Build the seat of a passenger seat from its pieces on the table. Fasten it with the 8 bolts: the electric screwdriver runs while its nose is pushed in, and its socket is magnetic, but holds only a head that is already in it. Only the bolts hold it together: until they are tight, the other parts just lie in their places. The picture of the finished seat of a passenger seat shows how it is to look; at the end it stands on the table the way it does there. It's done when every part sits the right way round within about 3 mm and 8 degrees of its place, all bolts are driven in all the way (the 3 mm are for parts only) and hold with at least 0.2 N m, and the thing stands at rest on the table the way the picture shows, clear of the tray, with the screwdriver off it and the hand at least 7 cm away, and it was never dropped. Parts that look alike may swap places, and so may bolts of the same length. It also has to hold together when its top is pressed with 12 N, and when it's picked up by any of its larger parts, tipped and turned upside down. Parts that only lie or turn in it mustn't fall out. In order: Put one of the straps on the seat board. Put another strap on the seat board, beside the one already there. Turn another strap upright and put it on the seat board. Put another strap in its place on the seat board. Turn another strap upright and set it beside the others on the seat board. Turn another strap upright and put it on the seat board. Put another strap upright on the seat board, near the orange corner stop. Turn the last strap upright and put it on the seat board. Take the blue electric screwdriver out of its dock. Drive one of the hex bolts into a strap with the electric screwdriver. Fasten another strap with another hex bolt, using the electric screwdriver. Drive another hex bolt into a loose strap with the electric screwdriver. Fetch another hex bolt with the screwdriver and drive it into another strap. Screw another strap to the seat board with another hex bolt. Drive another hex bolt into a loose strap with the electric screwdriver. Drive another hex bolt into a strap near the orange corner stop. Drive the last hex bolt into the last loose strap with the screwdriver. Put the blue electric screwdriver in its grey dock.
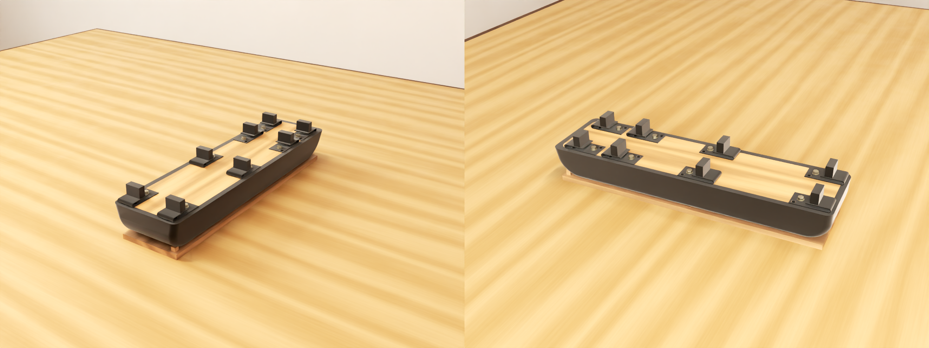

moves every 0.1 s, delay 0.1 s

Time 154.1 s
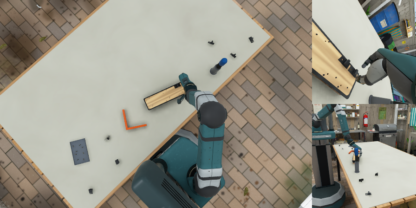C584 R547826320526596512459499591017t515524625i515570625m507543574e551691261

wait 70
B507500500
B520500500
B531500500
B532500500
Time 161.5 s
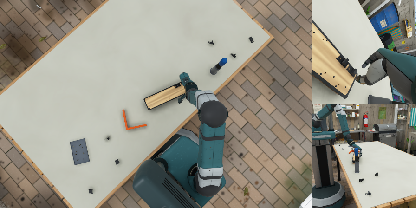C584 R549825322526596513459499591017t515524625i515570625m507543574e554691263

B521500500
B508500503
R493498498 B500500513
R486499499500497500500 B499500527
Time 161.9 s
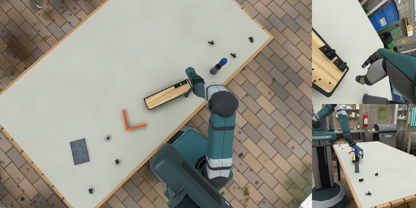C584 R557826329525596512459499591017t515524625i515570625m507543574e560691269

R478500500500495500500 B500500542
R472500499500494500500 B500500554
R472500496500494500500 B500500563
R476500495500495500500 B500500569
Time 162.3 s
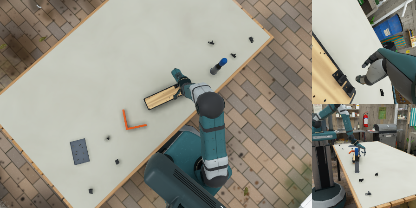C584 R532826328523596517444499583017t515524625i515570625m507543574e546691269

R481500495500496501500 B500500574
R486499495500497501500 B500500575
R492499497 B500500572
R499500500500500500500 B500500567
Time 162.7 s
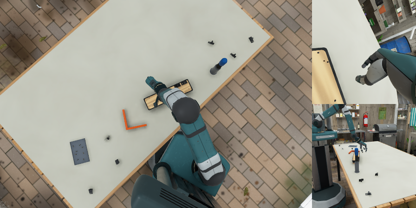C584 R495826316517596522423499564017t515524625i515570625m507543574e525692263

R506500503500501500500 B500500559
R511499506500503500500 B500500548
R516499510500504500500 B500500535
R521500513500505500500 B500500521
